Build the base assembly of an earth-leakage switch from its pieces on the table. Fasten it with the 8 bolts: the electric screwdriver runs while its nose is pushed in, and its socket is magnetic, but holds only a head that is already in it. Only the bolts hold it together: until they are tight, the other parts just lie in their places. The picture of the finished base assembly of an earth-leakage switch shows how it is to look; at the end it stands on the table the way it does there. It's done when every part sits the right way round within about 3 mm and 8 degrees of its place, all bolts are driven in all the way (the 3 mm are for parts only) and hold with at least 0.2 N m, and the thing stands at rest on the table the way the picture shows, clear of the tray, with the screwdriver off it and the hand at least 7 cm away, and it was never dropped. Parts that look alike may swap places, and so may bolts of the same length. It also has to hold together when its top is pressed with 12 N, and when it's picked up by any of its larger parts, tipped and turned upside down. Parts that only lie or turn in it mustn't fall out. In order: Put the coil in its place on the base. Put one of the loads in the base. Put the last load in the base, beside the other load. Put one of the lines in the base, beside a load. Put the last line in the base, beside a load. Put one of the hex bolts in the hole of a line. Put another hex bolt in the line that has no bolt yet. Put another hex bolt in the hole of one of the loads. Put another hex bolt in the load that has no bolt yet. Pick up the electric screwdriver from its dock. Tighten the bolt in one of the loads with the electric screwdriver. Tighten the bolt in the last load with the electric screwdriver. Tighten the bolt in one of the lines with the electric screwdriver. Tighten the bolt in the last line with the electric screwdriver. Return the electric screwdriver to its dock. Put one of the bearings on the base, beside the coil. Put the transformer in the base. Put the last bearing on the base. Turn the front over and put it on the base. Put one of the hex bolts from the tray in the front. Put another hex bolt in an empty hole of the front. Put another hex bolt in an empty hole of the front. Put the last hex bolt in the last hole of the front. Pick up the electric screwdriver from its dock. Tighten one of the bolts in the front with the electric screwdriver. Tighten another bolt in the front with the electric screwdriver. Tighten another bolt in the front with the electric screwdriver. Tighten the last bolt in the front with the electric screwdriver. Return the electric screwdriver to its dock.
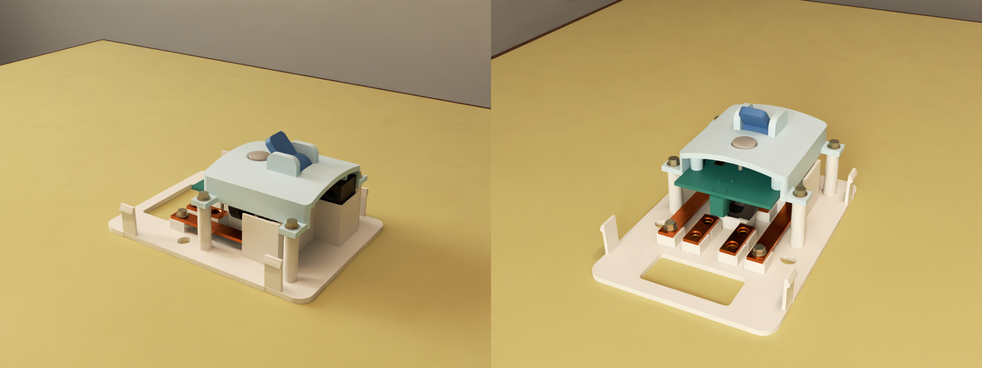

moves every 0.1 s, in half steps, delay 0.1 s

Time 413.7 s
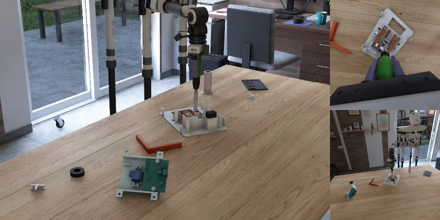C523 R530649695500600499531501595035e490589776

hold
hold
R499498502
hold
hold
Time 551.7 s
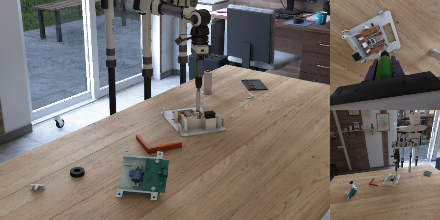C523 R534654714500600499477501597034e475591784

R497502501500462500500
R499504502500464500500
R500504500500464500500
R500504500502462501500e501500498
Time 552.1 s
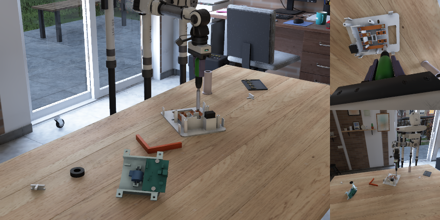C523 R534654714501600499454501589034e475591784

R500504500502462501500
R500504500500466500500
R498504499500488500500
R500504500500516500500
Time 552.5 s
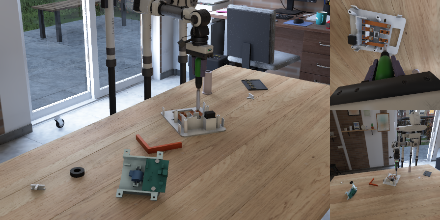C523 R534654715501600500431501572034e475592784

R500504500500534500500
R500504500500538500500e502494501
R500504500500538500500
R500502500500540500500
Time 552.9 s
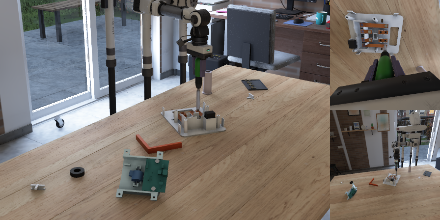C523 R534654714501600499446501584034e475591784

R500502500500540500500
R499506502500538500500
R499506502500538500500
R500504500502538501500e503494499
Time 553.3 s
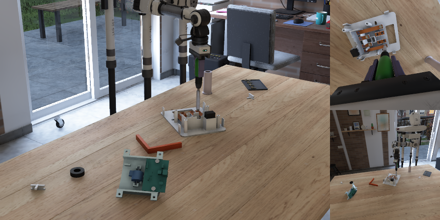C523 R534654714500600499471501596034e475591784

R500504500503540499500
R500504500500540500500
R500506500500538500500
R500504500500538500500e500496500
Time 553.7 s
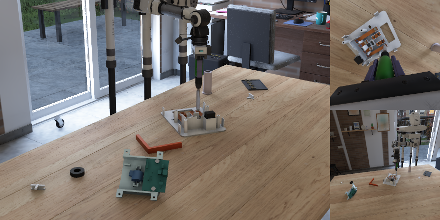C523 R534654714500600499503501600034e475590784

R500504500500538500500
R500504500500538500500
R500506500500526500500
R500506500500512500500
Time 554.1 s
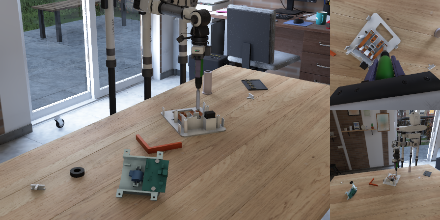C523 R533654714500600499529501596034e476590784

R502508501
R502512501
hold
hold
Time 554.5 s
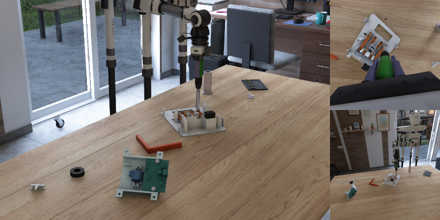C523 R533655715499600499531501595034e476590784

R501508498
hold
hold
hold
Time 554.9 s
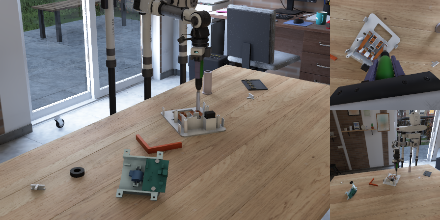C523 R534655715500600500531500595034e475590784

hold
hold
R498506499
R498510499
R500510500
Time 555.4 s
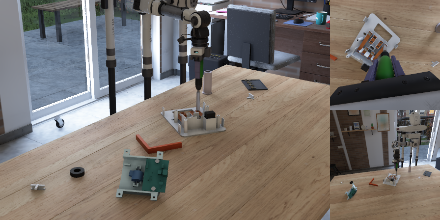C523 R534656715500600500531500595034e475591784

R500510500
hold
hold
R498508499
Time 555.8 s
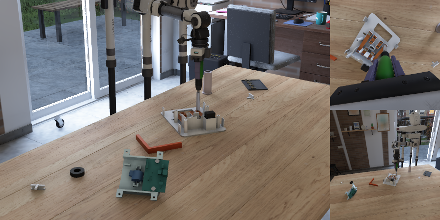C523 R534656715500600499531501595034e475591784

hold
hold
R498508499
Re503496499
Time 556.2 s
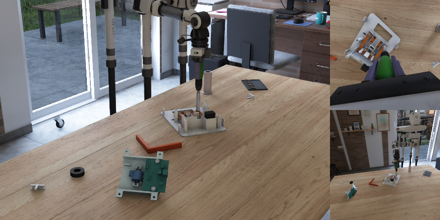C523 R534656715500600499531500595034e475591784

R498508499
R500508500
hold
R498508499
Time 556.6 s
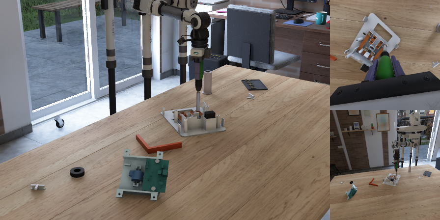C523 R534657715500600499531501595034e475590784

R498508499
hold
hold
R498508499
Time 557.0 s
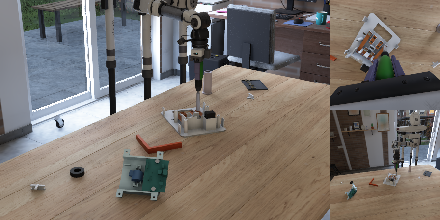C523 R534657715500600499531500595034e475591784

hold
R500508500
R500508500
hold
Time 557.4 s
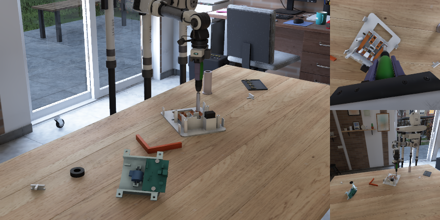C523 R534657715500600499531501595034e475591784

R498508499
hold
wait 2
R500510500
hold
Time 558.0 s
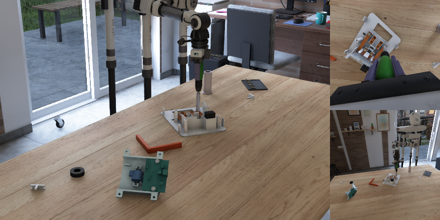C523 R534657715500600499531501595034e476591784

hold
R498510499
hold
hold
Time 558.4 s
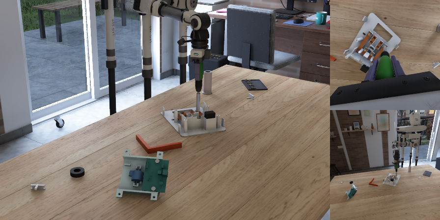C523 R534658715500600499531500595034e476591784

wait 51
R500504500
R500494500
R500486500
R500478500
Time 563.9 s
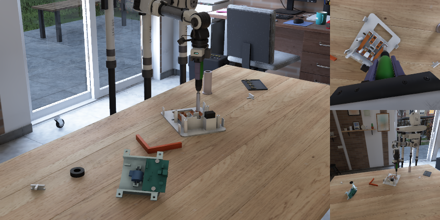C523 R534656715500600499531501595034e475591784

R500460500500500500500
R501448503500498500500e502470504
R503452515500490500500
R508460534500478500500
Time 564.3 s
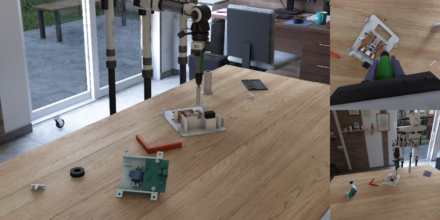C523 R534647716500600499528501596034e475586785

R515466559500464500500
R520468581500452500500e468480528
R521468595502444501500
R523464601503438499500
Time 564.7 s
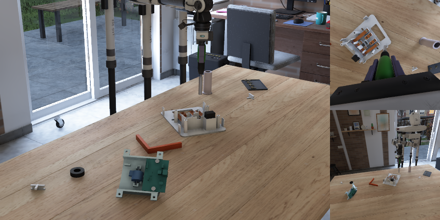C523 R538641732500600499495501600034e469582791

R524466603503438499500e470484531
R524466603503438499500
R524466603502436501500
R524466603500436500500e484490521
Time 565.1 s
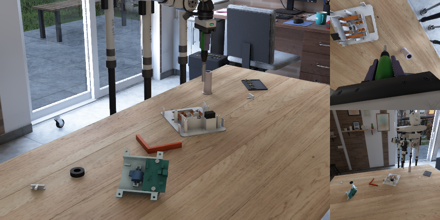C523 R542634751500600500455500590034e464579796

R523468601501438498500
R524468599503440499500
R521472588502446501500e497496505
R518476573502454501500
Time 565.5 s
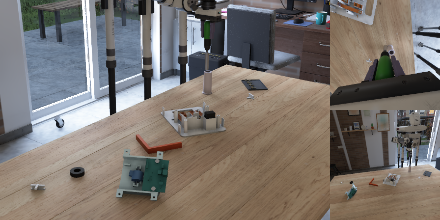C523 R547628773500600500421501561034e461578799

R515492555503466499500
R509510540501476498500
R505520524500486500500
R504520509500494500500
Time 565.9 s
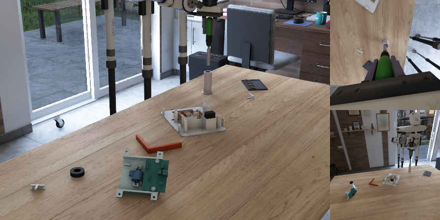C523 R550628784500600500408500540034e461580799

R502514501
R500504500
hold
hold
hold
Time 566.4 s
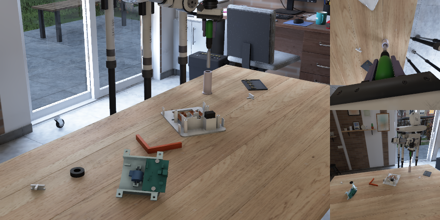C523 R550630784501600500408500540034e461581798

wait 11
R500502500
R500506500
R500508500e499498502
R500508500
R500508500
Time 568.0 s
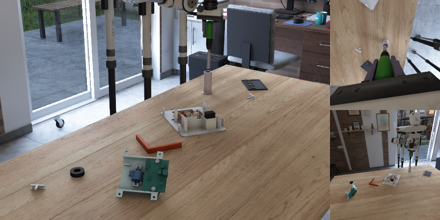C523 R550632784501600500408501540034e461581799

R500508500
R499508502
R499508502
R500510500
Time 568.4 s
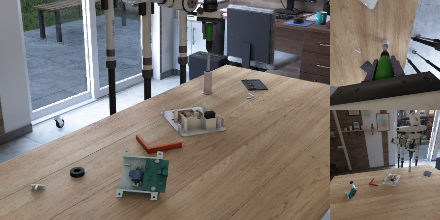C523 R550634784501600500408500540034e460582798

R500510500
R500510500
R500508500
R500506500
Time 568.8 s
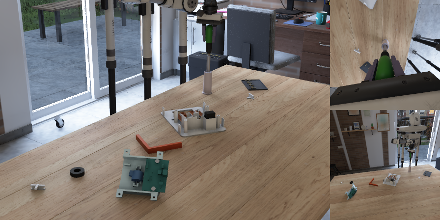C523 R550636784501600500408500540034e460583798

R500506500
hold
hold
hold
